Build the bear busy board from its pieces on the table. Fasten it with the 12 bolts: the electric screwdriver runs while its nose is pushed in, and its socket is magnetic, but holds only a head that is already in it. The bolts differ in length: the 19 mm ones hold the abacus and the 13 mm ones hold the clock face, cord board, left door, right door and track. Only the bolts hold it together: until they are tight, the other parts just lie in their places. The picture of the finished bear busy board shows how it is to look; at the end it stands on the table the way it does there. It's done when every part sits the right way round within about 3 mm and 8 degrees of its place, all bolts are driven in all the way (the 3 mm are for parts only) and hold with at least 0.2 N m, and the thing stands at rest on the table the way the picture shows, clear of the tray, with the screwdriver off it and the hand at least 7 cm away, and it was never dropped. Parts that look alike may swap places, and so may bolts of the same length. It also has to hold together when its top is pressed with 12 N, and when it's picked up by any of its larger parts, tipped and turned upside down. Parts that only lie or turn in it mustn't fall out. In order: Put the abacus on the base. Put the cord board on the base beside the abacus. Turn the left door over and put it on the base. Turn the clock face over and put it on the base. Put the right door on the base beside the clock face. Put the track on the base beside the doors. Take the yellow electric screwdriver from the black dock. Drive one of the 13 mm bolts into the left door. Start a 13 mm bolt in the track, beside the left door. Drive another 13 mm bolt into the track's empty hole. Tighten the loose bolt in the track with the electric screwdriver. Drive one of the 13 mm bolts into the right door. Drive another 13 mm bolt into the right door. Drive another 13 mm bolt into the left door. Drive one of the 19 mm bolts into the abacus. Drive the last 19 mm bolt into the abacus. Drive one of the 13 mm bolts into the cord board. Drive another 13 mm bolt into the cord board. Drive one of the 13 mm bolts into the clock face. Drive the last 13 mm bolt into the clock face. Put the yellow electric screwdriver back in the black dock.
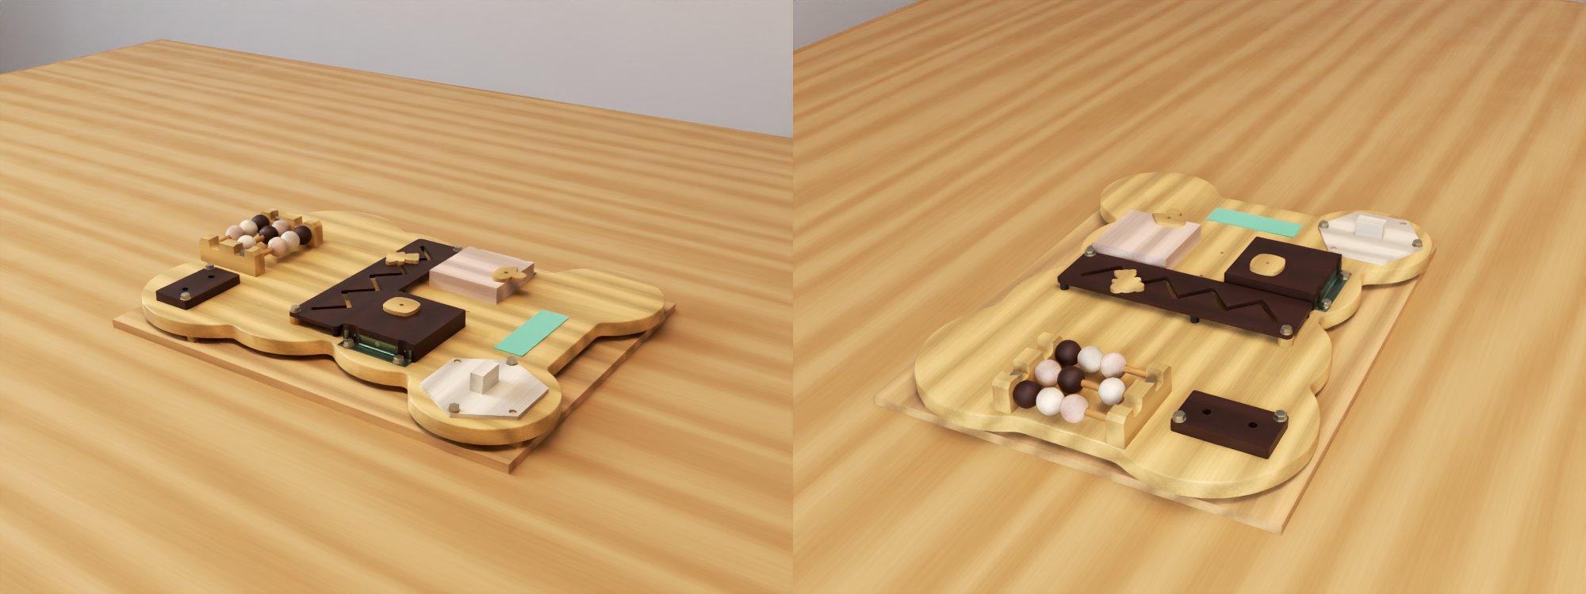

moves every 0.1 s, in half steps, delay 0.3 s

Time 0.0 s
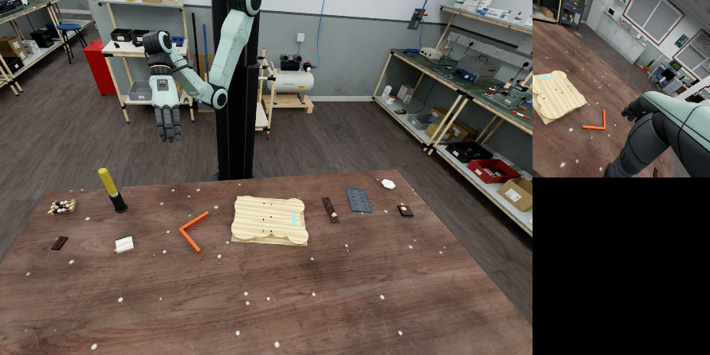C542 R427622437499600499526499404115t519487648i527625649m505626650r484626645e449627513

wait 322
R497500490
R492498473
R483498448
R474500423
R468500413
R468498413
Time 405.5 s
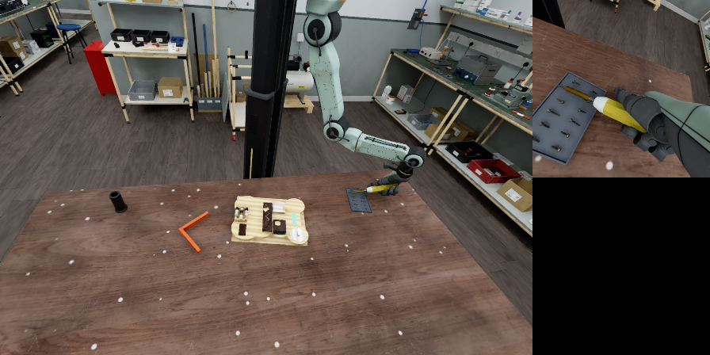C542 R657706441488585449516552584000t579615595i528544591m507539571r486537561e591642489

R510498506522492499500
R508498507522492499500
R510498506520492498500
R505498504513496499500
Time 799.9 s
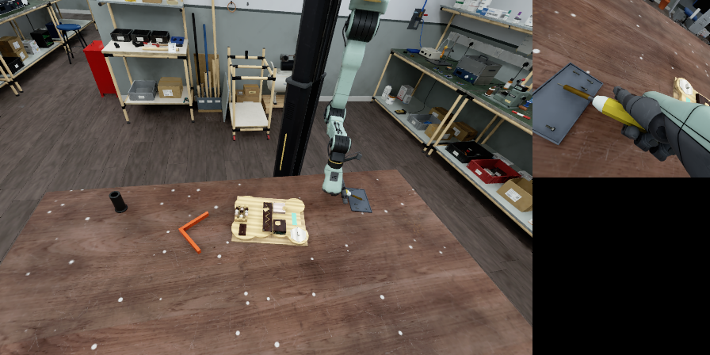C542 R592705449507592539488540409000t580614595i528540585m507538570r484537560e602652538

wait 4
R499484498
R496468497
R475458488498498505500
R445454475497496511500
R426452465494494515500
R418452463495492516500
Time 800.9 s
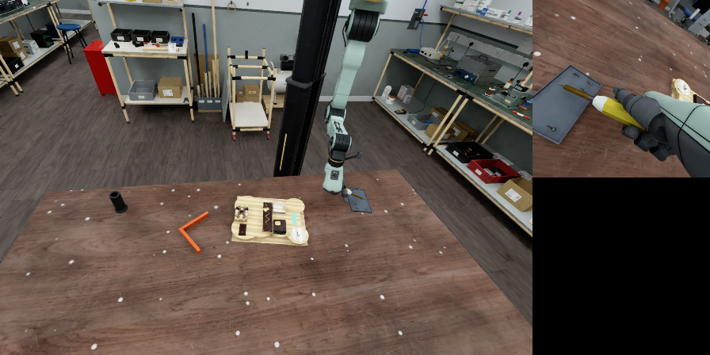C542 R591701449506592539488539409000t580614595i528540585m507538570r484537560e602652536

R417452461494492519500
R417454461494494519500
R416454464494494519500
R416452464494492517500
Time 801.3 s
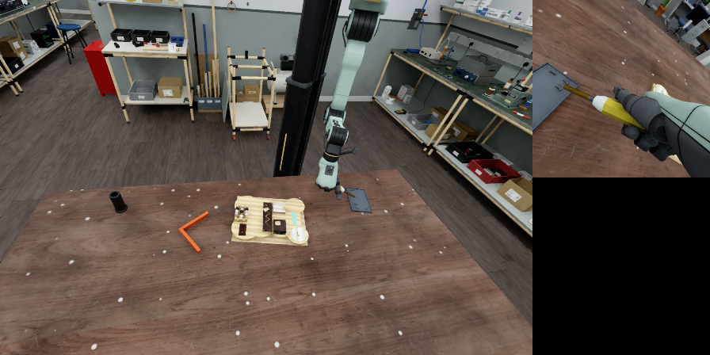C542 R574691441493593535488535407000t580614595i528540585m507538570r484537560e598650527

R416452464494492517500
R414454465494494519500
R415454467495492521500
R417456466494492522500
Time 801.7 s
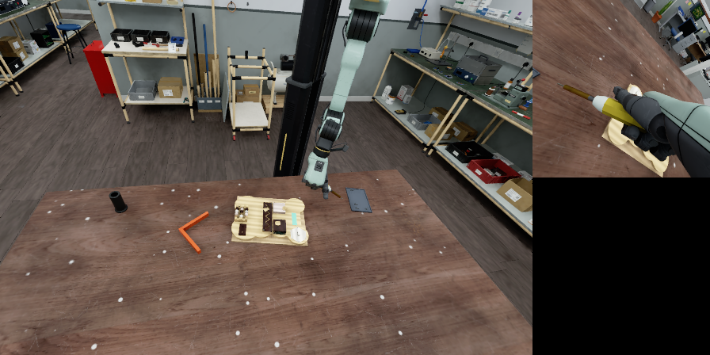C542 R554681433479593531489529405000t580614595i528540585m507538570r484537560e593648517

R415458467494494526500
R414462468494494531500
R414468468494494535500
R411472467495494537500
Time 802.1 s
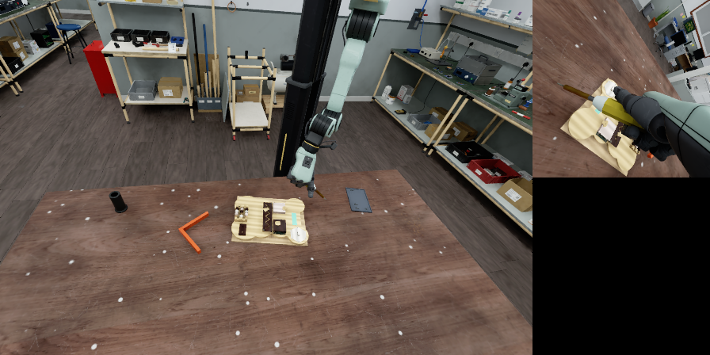C542 R534671425462589526490524404000t580614595i528540585m507538570r484537560e587644509

R412472464495492537500
R412476464495492537500
R412476464494494540500
R411478462494494540500
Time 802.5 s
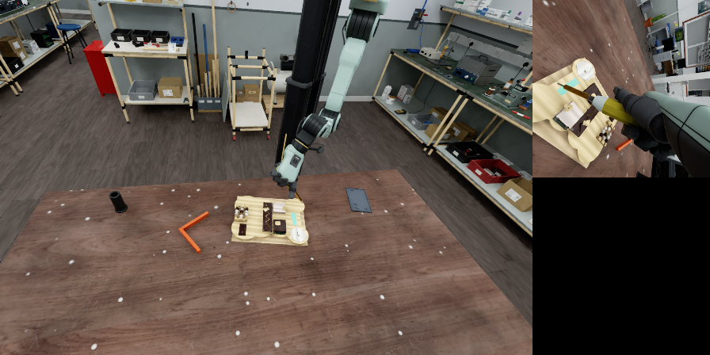C542 R513664417439576523488519403000t580614595i528540585m507538570r484537560e583641504

R412476464495492537500
R415476467495492537500
R432488471496492530500
R454506479495494521500
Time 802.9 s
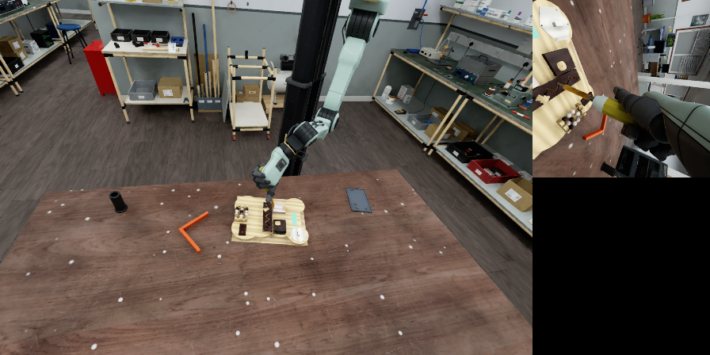C542 R492658409419556518487514402000t580614595i528540585m507538570r484537560e578638500

R475520488497496511500
R490532494
R499524498498498501500
R503510501
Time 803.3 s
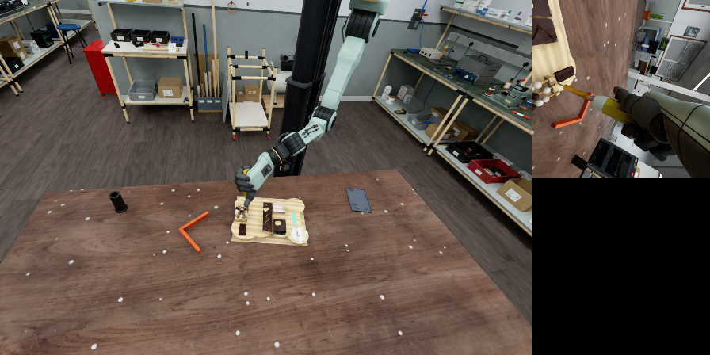C542 R477656403409539515488510401000t580614595i528540585m507538570r484537560e575636497

hold
hold
hold
hold
